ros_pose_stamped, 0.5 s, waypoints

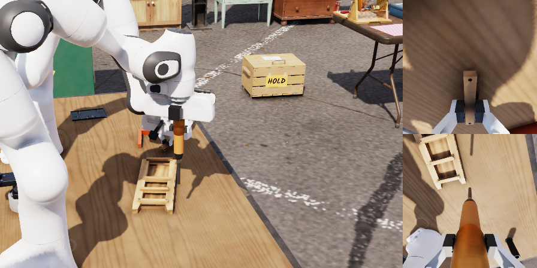R 450 -169 296, 0 1 -100, 87 -49 0, 34. L 511 259 36, 1 0 -100, -73 69 -1, 11. Camera 111 -1511 940, 26 86 -43, 96 -28 2
right_pose: {position: {x: 0.4499, y: -0.1692, z: 0.2965}, orientation: {x: -0.862, y: -0.506, z: -0.003, w: 0.004}}
right_gripper: {position: 0.0345}
left_pose: {position: {x: 0.5111, y: 0.2594, z: 0.0364}, orientation: {x: -0.395, y: 0.919, z: -0.002, w: 0.004}}
left_gripper: {position: 0.0108}

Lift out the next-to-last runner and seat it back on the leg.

right_pose: {position: {x: 0.4499, y: -0.1691, z: 0.2974}, orientation: {x: -0.862, y: -0.506, z: -0.003, w: 0.004}}
right_gripper: {position: 0.0000}
left_pose: {position: {x: 0.5099, y: 0.2449, z: 0.0336}, orientation: {x: -0.321, y: 0.947, z: 0.000, w: 0.002}}
left_gripper: {position: 0.0089}
